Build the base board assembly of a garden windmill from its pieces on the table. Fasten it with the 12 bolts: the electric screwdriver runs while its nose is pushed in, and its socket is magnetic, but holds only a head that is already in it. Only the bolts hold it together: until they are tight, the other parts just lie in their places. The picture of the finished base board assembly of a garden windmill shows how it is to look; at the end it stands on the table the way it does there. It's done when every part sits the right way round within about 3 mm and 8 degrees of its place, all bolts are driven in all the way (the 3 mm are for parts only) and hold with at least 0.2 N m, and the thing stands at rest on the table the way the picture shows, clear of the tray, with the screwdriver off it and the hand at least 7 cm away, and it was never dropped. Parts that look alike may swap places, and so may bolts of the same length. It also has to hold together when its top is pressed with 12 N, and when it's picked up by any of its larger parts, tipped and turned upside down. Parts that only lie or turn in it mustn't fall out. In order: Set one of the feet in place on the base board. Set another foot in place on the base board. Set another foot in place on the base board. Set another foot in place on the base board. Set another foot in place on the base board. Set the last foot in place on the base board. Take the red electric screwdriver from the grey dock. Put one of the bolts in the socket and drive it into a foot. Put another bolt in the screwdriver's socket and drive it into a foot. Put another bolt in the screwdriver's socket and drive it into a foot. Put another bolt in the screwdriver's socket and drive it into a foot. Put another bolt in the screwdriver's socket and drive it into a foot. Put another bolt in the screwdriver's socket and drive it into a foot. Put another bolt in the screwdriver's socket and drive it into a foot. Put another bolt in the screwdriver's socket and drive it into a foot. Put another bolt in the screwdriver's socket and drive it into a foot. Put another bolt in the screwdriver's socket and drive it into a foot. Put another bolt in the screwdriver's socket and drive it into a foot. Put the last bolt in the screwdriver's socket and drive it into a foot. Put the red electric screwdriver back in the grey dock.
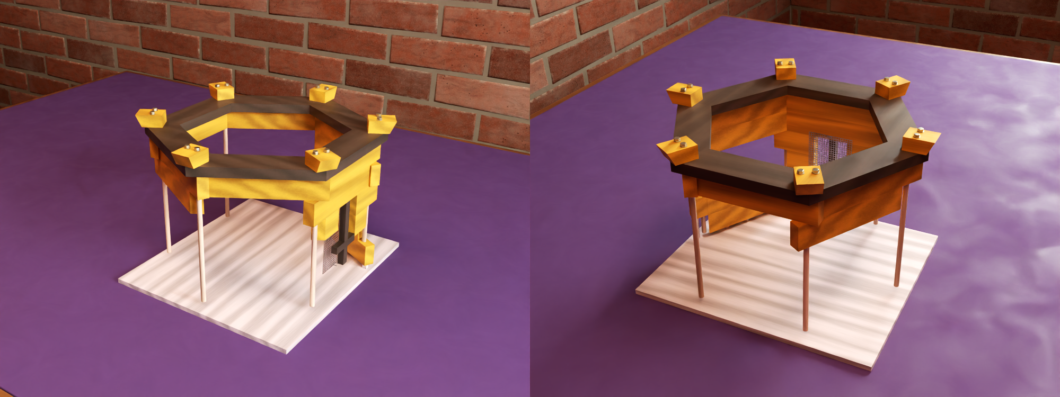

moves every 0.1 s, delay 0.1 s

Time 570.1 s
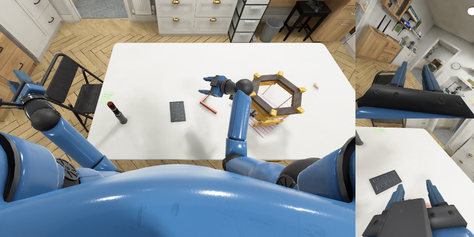C564 R527656376439559554536460584059e551649270 L345603342429492570564450558040e433652253 E500564

R448508484503489513500
R449507484502490514500
R449506484501490514500
R448507484499491513500
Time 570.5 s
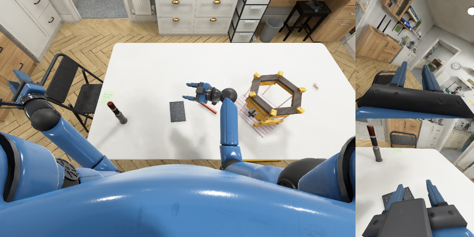C564 R501660368419540543529463588059e548650264 L345603342429492570564450558040e433652254 E500564

R448508484498492513500
R449508484498492513500
R450508485498493512500
R450508485497494512500
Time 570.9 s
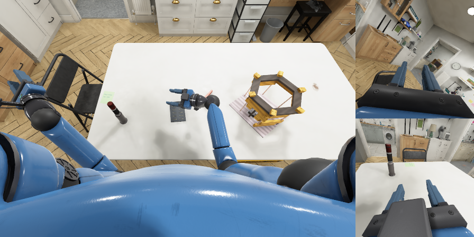C564 R481663362409526533525469592059e545650263 L345603342429492570564450558040e433652253 E500564

R450509485495494511500
R449509484495494510500
R449508484494495509500
R449509484493496508500
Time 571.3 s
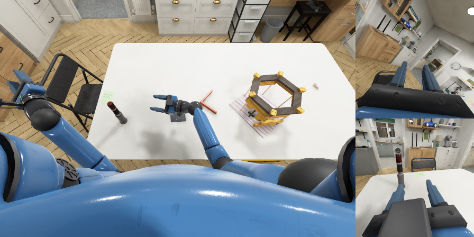C564 R456667354403510522520480596059e541650266 L345603342429492570564450558040e433652253 E500564

R450510484493497507500
R451509485493498506500
R455508486493498505500
R460508487494498503500
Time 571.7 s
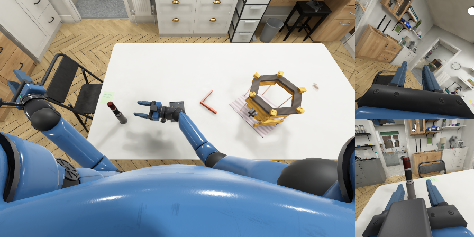C564 R435671347402502518517493598059e534648271 L345603342429492570564450558040e433652253 E500564

R470506490495499502500
R481503494496500501500
R491501496
hold
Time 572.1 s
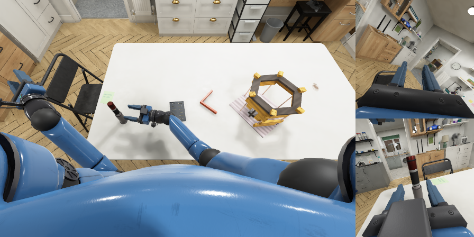C564 R423673343401500517517500599059e527645274 L345603342429492570564450558040e433652253 E500564

hold
R500500500
hold
hold
R500500500
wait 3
